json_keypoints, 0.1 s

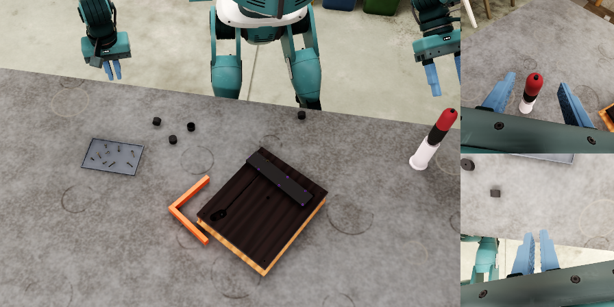R 302 -453 914, 0 0 -100, 10 -100 0, 10. L 514 327 1027, 80 18 -58, 21 -98 -1, 62. Base. Camera 1158 -235 1830, -54 5 -84, 9 100 0
{"right": {"points": [301.7, -453.7, 1034.1, 300.2, -438.7, 914.2, 303.1, -468.1, 914.1]}, "left": {"points": [418.3, 305.4, 1096.0, 522.8, 287.1, 1026.6, 505.3, 366.8, 1027.3]}, "base": [0.0, 0.0, 0.000]}

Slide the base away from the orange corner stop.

{"right": {"points": [301.6, -453.6, 1034.3, 300.2, -438.5, 914.3, 303.2, -468.1, 914.2]}, "left": {"points": [418.2, 305.7, 1095.8, 522.8, 287.3, 1026.5, 505.3, 367.0, 1027.0]}, "base": [2.3, 5.5, 0.035]}
